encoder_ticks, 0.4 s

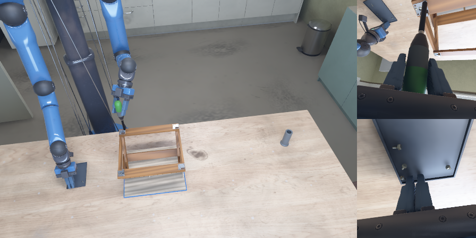R joints 8 9 58 -4 -45 10, 530 -287 779, 36 -10 -93, 26 96 0, 6. L joints -9 -4 125 25 -88 -33, 471 54 1097, 42 -50 -75, 76 65 0, 38. Torso joints 832. Base. Camera 1428 -93 2051, -60 29 -74, 46 89 -3
2136,2152,2707,2003,1539,2160,6,1940,2002,3476,2335,1046,1667,38,832,0,0,2048

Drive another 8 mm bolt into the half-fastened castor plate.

2135,2154,2702,2002,1541,2161,8,1939,2004,3469,2332,1044,1667,29,832,0,0,2048
